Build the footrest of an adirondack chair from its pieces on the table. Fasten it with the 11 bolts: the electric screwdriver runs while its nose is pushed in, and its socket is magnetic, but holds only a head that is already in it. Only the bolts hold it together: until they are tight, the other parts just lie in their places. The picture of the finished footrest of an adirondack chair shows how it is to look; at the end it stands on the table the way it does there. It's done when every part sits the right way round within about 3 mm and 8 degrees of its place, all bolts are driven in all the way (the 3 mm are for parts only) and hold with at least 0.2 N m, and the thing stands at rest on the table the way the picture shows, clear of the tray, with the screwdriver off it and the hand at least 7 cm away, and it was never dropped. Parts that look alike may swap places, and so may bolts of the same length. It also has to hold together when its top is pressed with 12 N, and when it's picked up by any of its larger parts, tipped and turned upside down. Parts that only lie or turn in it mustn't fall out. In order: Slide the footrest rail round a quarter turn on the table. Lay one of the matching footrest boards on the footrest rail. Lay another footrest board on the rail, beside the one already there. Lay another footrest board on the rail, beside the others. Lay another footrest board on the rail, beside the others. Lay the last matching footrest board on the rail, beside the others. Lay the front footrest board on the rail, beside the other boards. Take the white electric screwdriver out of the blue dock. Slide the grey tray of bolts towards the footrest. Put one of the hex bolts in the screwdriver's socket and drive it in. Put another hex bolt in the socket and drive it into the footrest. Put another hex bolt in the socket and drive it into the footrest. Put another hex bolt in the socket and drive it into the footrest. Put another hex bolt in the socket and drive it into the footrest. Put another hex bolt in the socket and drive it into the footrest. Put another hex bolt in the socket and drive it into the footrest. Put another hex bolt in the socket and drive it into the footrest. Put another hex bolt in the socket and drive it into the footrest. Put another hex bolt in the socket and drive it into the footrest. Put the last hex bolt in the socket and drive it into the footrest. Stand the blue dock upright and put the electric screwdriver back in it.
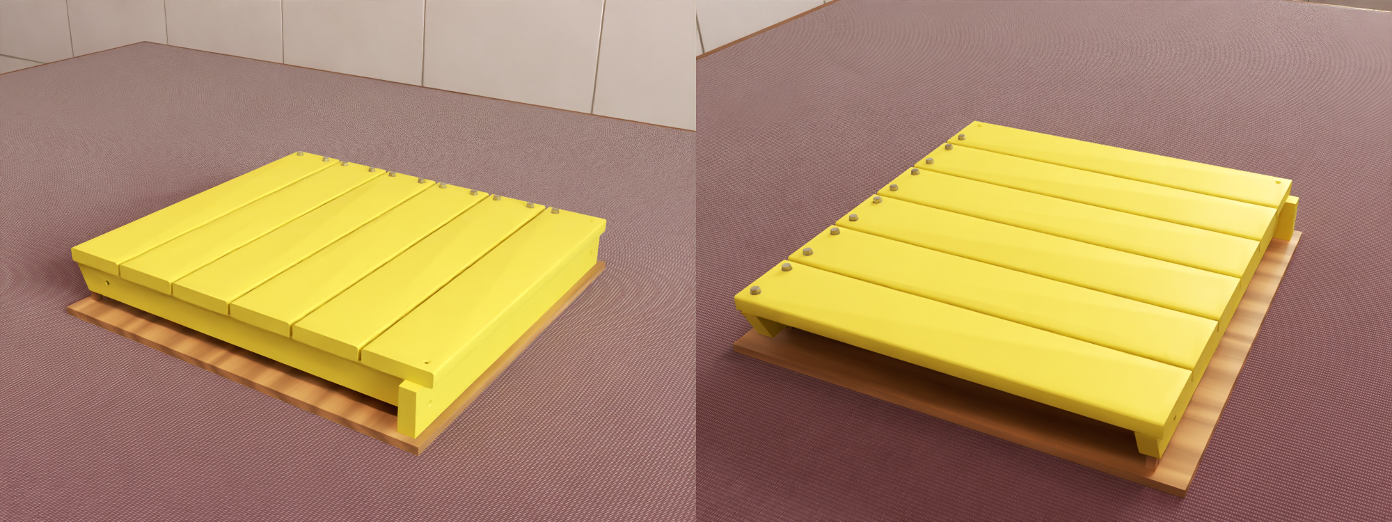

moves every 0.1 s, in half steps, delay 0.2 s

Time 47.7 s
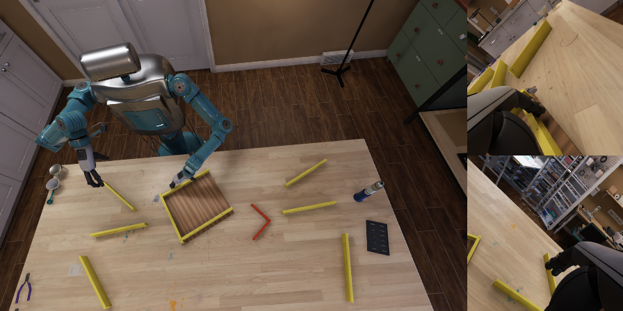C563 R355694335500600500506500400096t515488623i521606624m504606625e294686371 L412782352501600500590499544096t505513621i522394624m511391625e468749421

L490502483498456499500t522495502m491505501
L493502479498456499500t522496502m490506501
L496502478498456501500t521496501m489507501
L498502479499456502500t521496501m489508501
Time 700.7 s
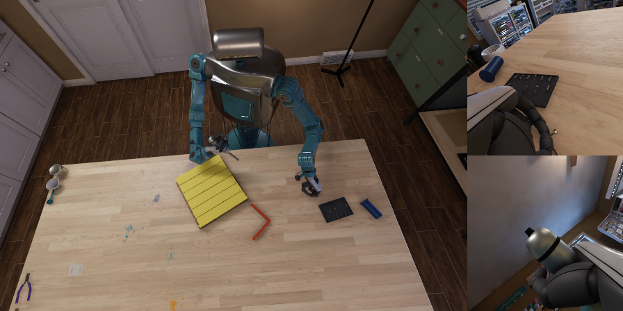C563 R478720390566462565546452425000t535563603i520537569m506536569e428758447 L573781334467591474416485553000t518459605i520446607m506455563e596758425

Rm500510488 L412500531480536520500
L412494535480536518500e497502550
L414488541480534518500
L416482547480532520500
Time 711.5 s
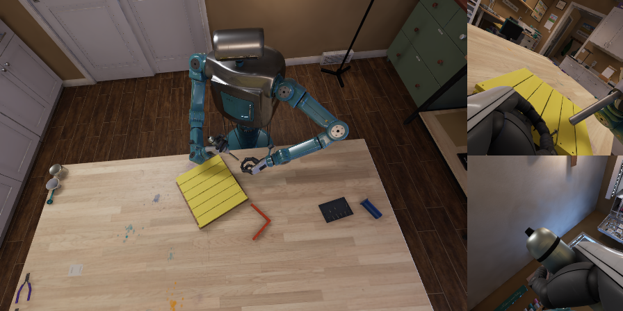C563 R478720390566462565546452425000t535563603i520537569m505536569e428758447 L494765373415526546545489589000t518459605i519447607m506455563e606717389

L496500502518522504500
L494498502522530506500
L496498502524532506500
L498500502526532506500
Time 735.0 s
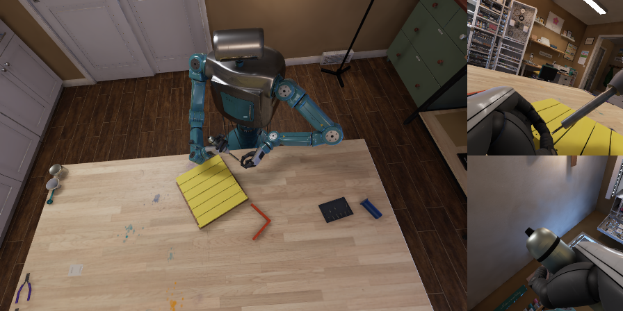C563 R478720390566462565546452425000t535563603i520537569m505536568e428758447 L493763372410543496503516599000t518458607i519449607m507456565e604724389

hold
hold
hold
hold
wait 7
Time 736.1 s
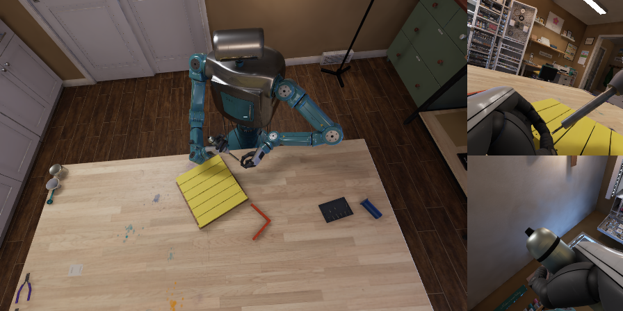C563 R478720390566462565546452425000t535563603i520537569m505536568e428758447 L493763372410543496503516599000t518458607i519449607m507456565e604724389

hold
hold
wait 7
Ri501508487m500510489
hold
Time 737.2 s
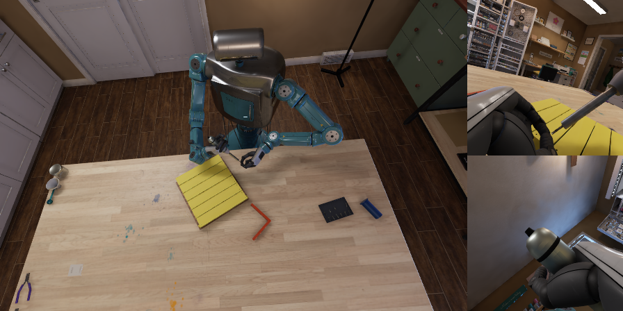C563 R478720390566462565546452425000t535563603i520537569m505536568e428758447 L493763372410543496503516599000t518458607i519449607m507456565e604724389

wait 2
Lt500497498i500502499m500500501
Lt500501499i500498500m500500502
Lt500506500i499493500m500500507
Lt500508501i499492500
Lt500507500m500500505
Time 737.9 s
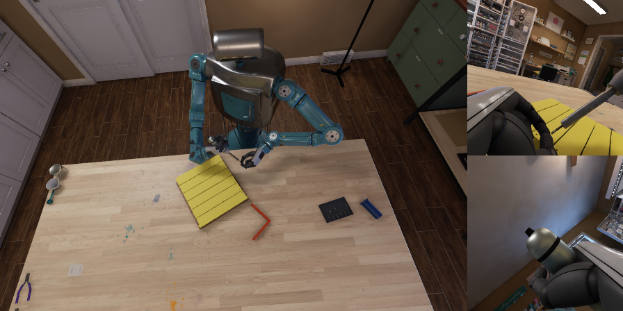C563 R478720390566462565546452425000t535563603i520536569m505536569e428758447 L493763372410543496503516599000t518459606i519447607m507456567e604724389

hold
Lt500501500m499500502
hold
Ri502508488 L500502500
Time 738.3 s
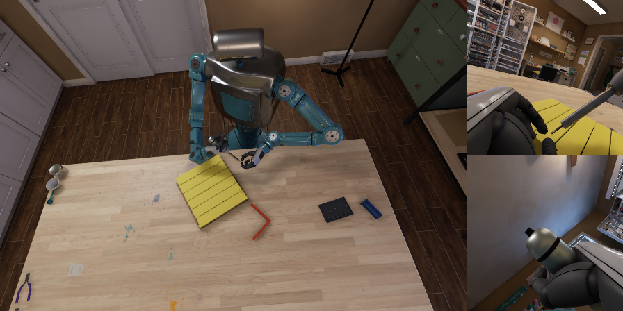C563 R478720390566462565546452425000t535563603i520536569m505536569e428758447 L493763372410543496503516599003t518466606i518440607m506456574e604724389

Rm501510488 L502504500
R498498500 L504506500
R496494502 L506508498
R492488502m500510488 L508510498
R488482502 L510512498
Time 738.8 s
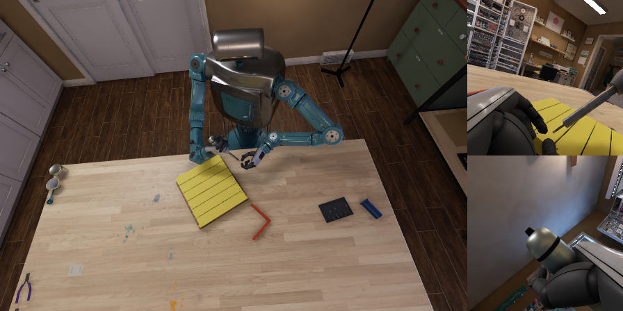C563 R477720390566462565546452425000t536563603i520536569m506536569e428758447 L493764372410543496503516599003t518466607i518440607m506456574e604724389

R488478498500502504500 L510512498
R494478488502504506500i501509488 L506510494
R504480476504508510500 L504504486496502498500
R516488460508512514500 L502498472494506494500
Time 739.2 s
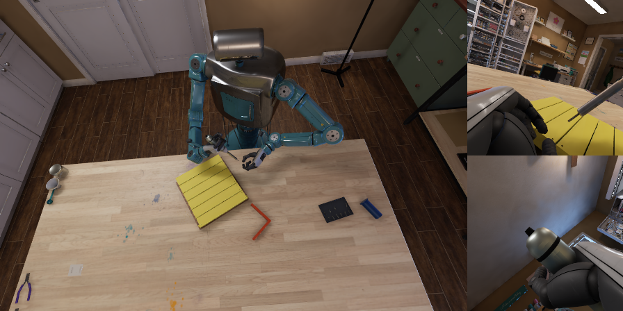C563 R475716390567462564546453424000t536563603i520536569m506536569e426757447 L495766372410543496503516599003t518466607i518440607m506456574e605724390

R531498448510516518500 L498494456490508490500
R543506432512520522500m500510488 L495492436486512486500
R551510425514524524500 L493490420482514484500
R555510421514524526500e490466468 L493486408480516482500
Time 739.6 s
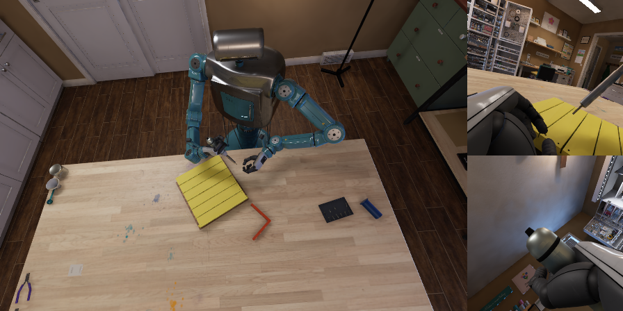C563 R480715380576466555543463418000t535563603i520537569m506536569e426754442 L495766364412548498509521597003t518466607i518440607m506456574e605721389

R555508421514524526500e482456462 L495486404478516480500
R555508419514526526500e484450460 L497494404476516480500
R557508421516526526500e490444458 L499504404476516480500
R557510421516524526500e494436456 L499512404476516480500e470514480
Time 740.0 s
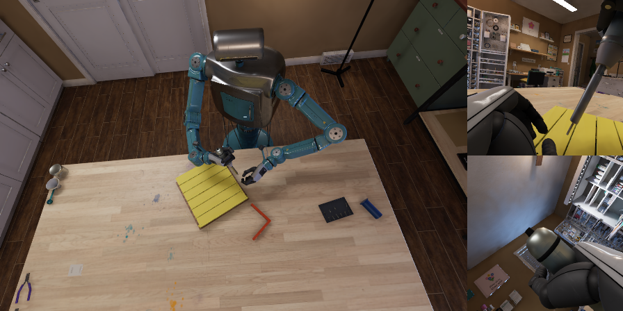C563 R492717363589476538534479408000t535563603i520537569m506536569e424745434 L494764345419559500524533591003t518466607i518440607m506456574e602717384

R553514425514524526500e502434456 L499516404478514480500
R549520430512522524500e510438460 L499522410478514480500
R541524442510518520500 L499520420478512482500
R528530456508514516500e522464478 L499520434482510484500
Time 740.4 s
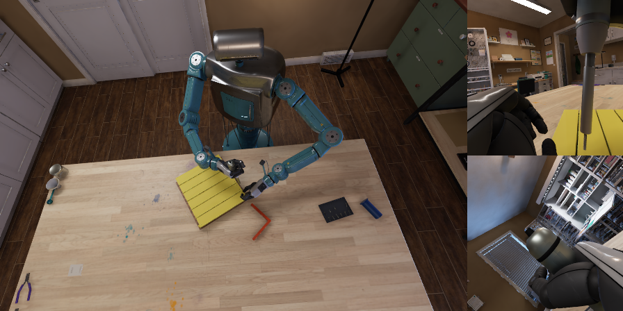C563 R505721345598490520520495402000t535563603i520537569m506536569e426733425 L494768323430571497541544580003t518466607i518440607m506456574e595721379

R518534472506510512500 L499514448486506488500
R508532486 L498508464490504492500
R504528494502504504500 L500506478494502494500
R502520500
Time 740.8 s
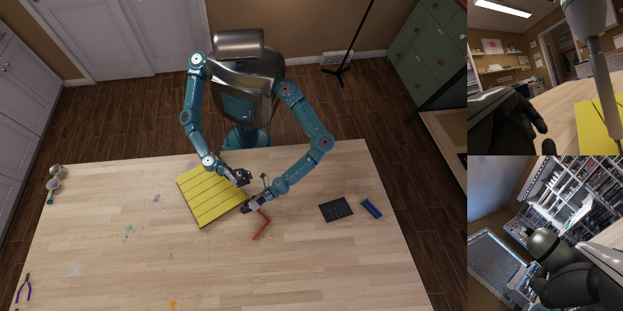C563 R509728338599497513513501401000t535563603i520537569m506536569e431729422 L494771311436577494550547572003t518466607i518440607m506456574e588727377

R500512502
hold
R500500500
L500500500
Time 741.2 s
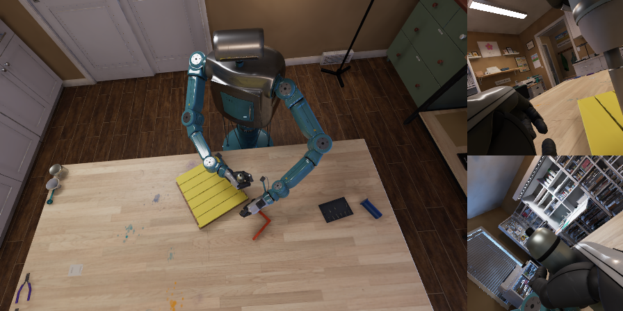C563 R509731338599497512512501401000t535563603i520537569m506536569e432730423 L494772310437578493551547572003t518466607i518440607m506456574e587726377

hold
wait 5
Rm499510487
hold
hold
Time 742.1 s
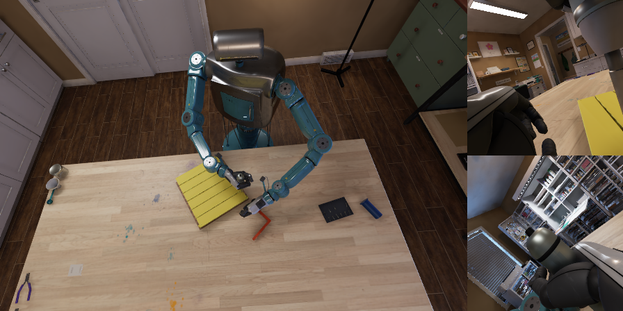C563 R509732338599497512512501401000t535563603i520537569m505536569e432730423 L494772310437578493551547572003t518466607i518440607m506456574e587726376

hold
Rm500510488
Rm501510488
hold
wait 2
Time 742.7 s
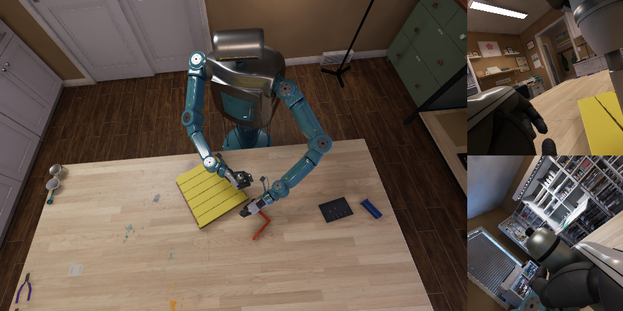C563 R509732338599497512512501401000t535563603i520537569m505536568e432730423 L494772310437578493551547572003t518466607i518440607m506456574e587726376

hold
hold
hold
hold
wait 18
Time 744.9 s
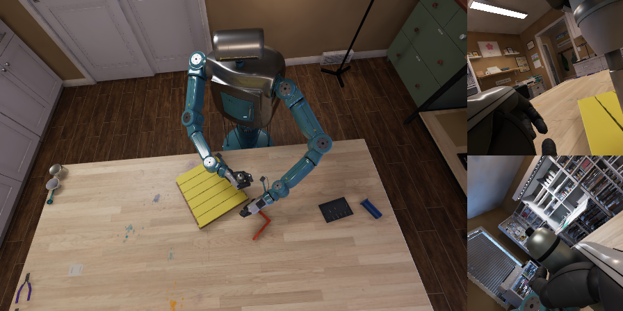C563 R509732338599497512512501401000t535563603i520537569m506536568e432730423 L494772310437578493551547572003t518466607i518440607m506456574e587726376

hold
hold
hold
hold
Ri502509489
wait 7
Ri501508488
hold
Rm500510489
hold
hold
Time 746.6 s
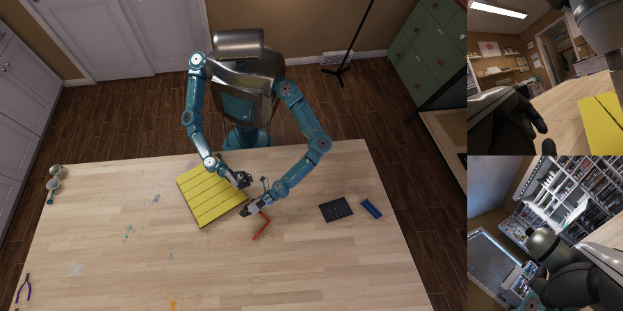C563 R509732338599497512512501401000t535563603i520537569m506536569e432730423 L494772310437578493551547572003t518466607i518440607m506456574e587726376

hold
hold
Rm500510488
hold
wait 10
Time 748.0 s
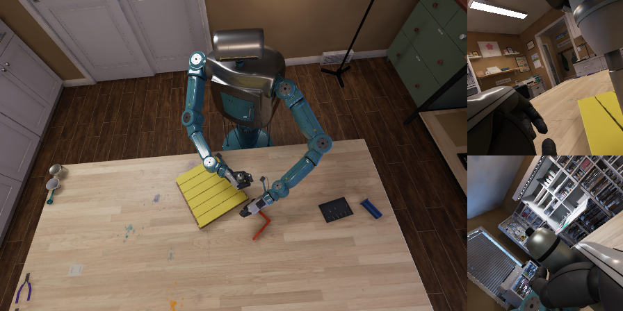C563 R509732338599497512512501401000t535563603i520537569m505536569e432730423 L494772310437578493551547572003t518466607i518440607m506456574e587726376

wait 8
Rm500509487
hold
hold
hold
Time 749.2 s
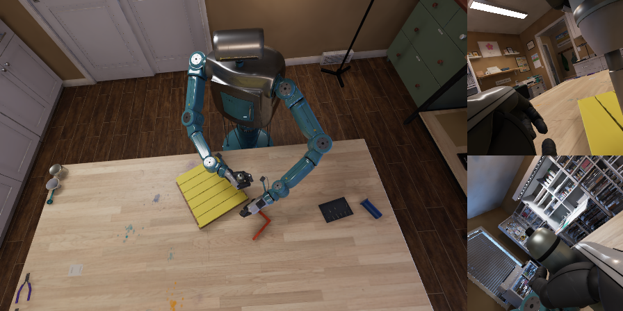C563 R509732338599497512512501401000t535563603i520537569m505536568e432730423 L494772310437578493551547572003t518466607i518440607m506456574e587726376

hold
Rm500510488
hold
hold
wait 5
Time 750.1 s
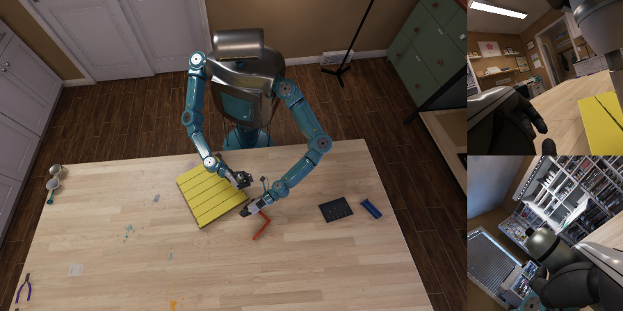C563 R509732338599497512512501401000t535563603i520537569m505536568e432730423 L494772310437578493551547572003t518466607i518440607m506456574e587726376

hold
hold
hold
Ri502508487
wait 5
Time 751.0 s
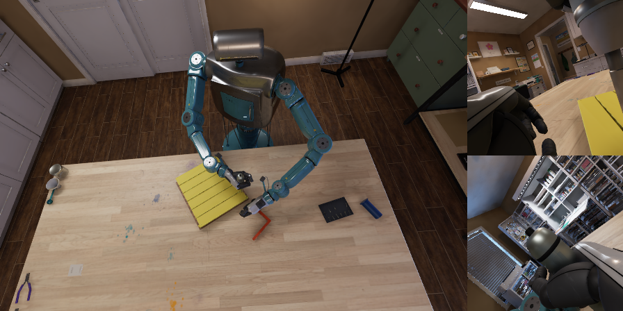C563 R509732338599497512512501401000t535563603i520536569m505536568e432730423 L494772310437578493551547572003t518466607i518440607m506456574e587726376

Rm501510488
hold
Ri501508488
hold
R500500500
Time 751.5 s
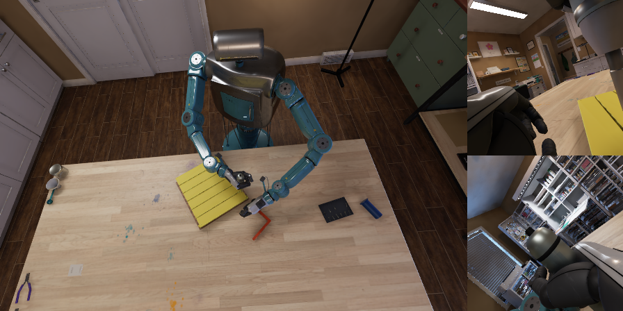C563 R509732338599497512512501401000t536563603i520536569m506536568e432730423 L494772310437578493551547572003t518466607i518440607m506456574e587726376

R500506500
R500510500
R500510500m500510489
R502506502
R502504502
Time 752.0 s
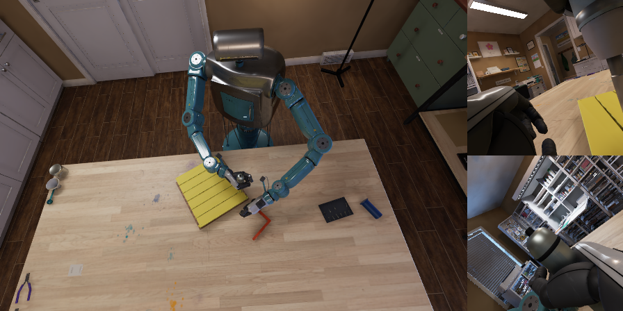C563 R509733338599497512512501401000t536563603i520536569m506536568e432731423 L494772310437578493551547572003t518466607i518440607m506456574e587726376

R500504502
R500506502
R502508502
R502512502
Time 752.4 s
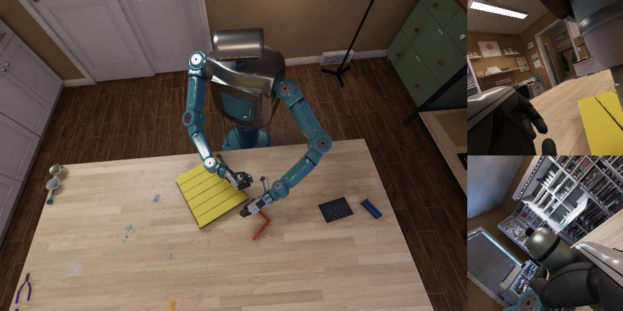C563 R509734338599497512512501401000t536563603i520537569m506536569e433732423 L494772310437578493551547572003t518466607i518440607m506456574e587726376

R502512502m499510488
R500510502
hold
hold
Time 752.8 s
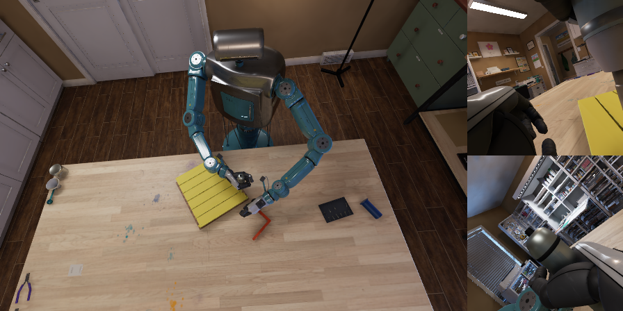C563 R510735338599499512512500401000t536563603i520536569m505536569e433732423 L494771310437578493551547572003t518466607i518440607m506456574e587727376

Ri502509488
hold
Rm501510488
hold
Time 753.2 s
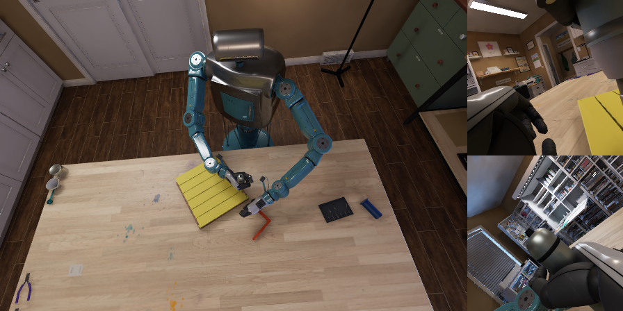C563 R509736338599498512512501401000t535563603i520537569m505536569e433733424 L494772310437578493551547572003t518466607i518440607m506456574e587726376

hold
hold
hold
hold
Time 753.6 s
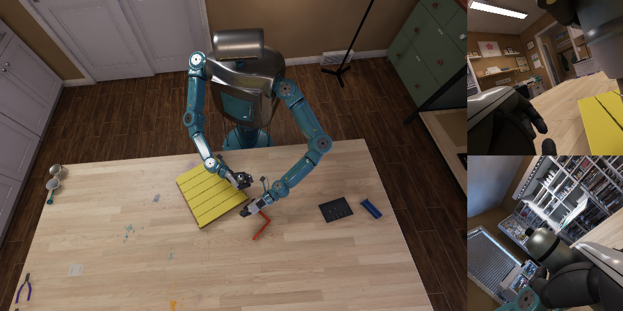C563 R509736338599498512512501401000t535563603i520537569m506536569e433733424 L494772310437578493551547572003t518466607i518440607m506456574e587726376

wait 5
Ri501509488
hold
hold
hold
R500502500
R500506500
R502508500
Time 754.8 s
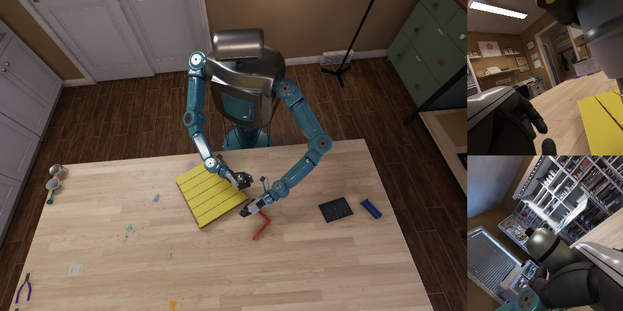C563 R509736338599498512512501401000t535563603i520537569m506536569e433733424 L494772310437578493551547572003t518466607i518440607m506456574e587726376

R502506500
R500506500
hold
R500506500
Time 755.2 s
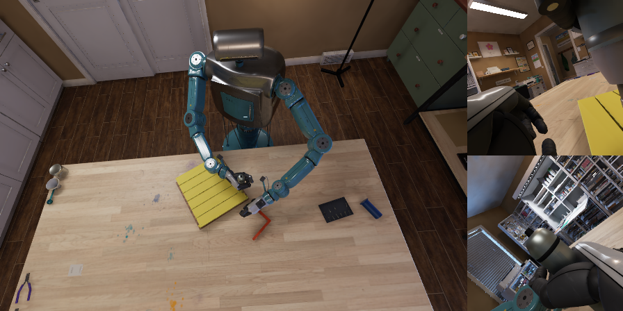C563 R509737338599498512512500401000t535563603i520537569m506536569e434733424 L494771310437578493551547572003t518466607i518440607m506456574e587726376

hold
hold
R500506500e512512506
R500508500
R500510500
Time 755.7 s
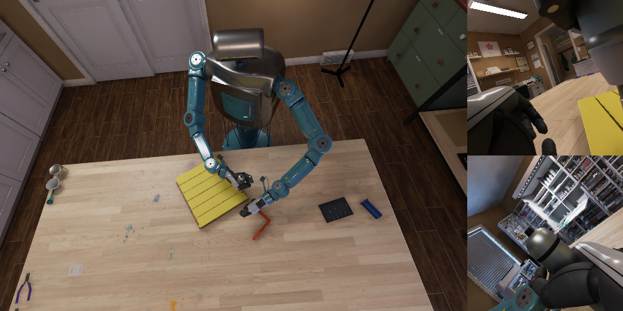C563 R510737338599499512512500401000t535563603i520537569m506536569e435733424 L494772310437578493551547572003t518466607i518440607m506456574e587727377

hold
R498508500
R498508500
R498510500
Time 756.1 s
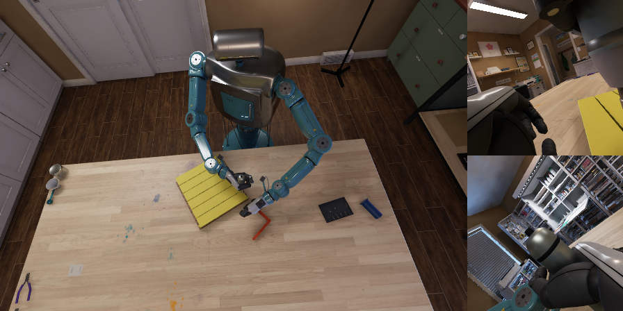C563 R510738338599499512512500401000t535563603i520537569m506536569e435734424 L494772310437578493551547572003t518466607i518440607m506456574e587727377

hold
hold
R498510500
Ri502508488m499510487
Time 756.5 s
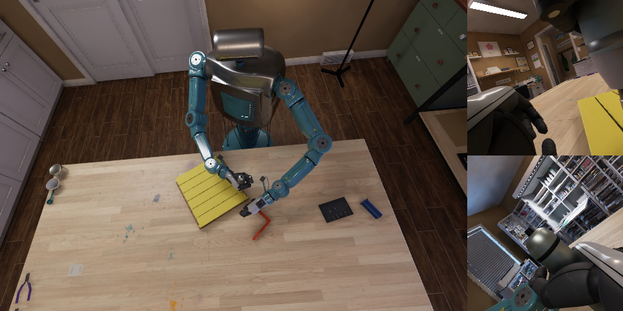C563 R510738338599499512512500401000t535563603i520537569m506536569e435734424 L494771310437578493551547572003t518466607i518440607m506456574e587727377

hold
hold
hold
R498510500m500510488
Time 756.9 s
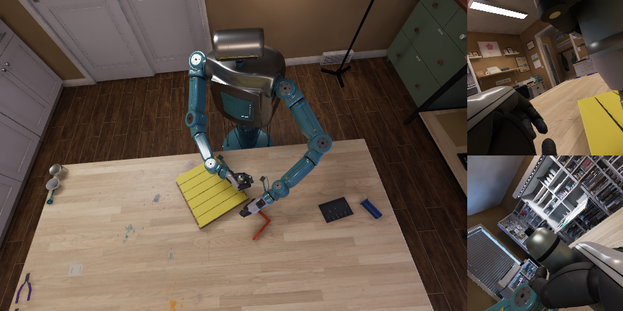C563 R510738338599499512512500401000t535563603i520537569m505536568e436734424 L494771310437578493551547572003t518466607i518440607m506456574e587727377

hold
hold
hold
hold
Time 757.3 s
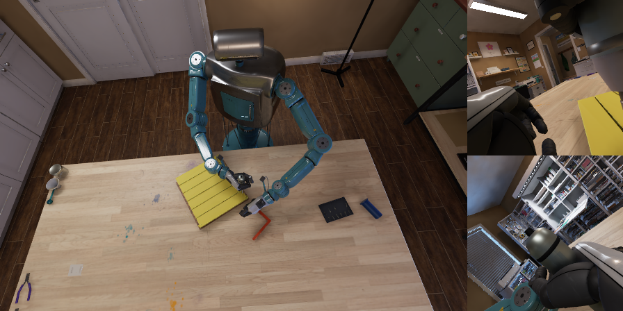C563 R510739338599499512512500401000t535563603i520537569m505536568e436734424 L494771310437578493551547572003t518466607i518440607m506456574e587727377

R498510500
hold
hold
Ri501509488
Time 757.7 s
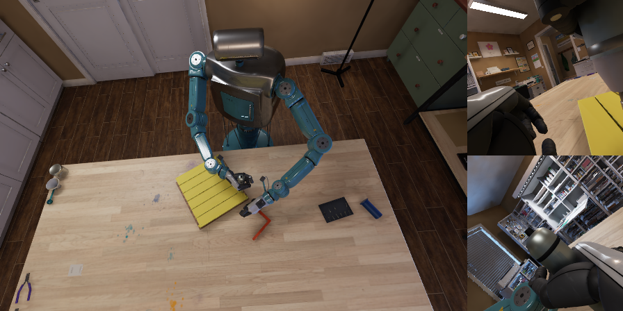C563 R510739338599499512512500401000t535563603i520537569m505536568e436734424 L494771310437578493551547572003t518466607i518440607m506456574e587727377

Rm501510488
R500510500
hold
hold
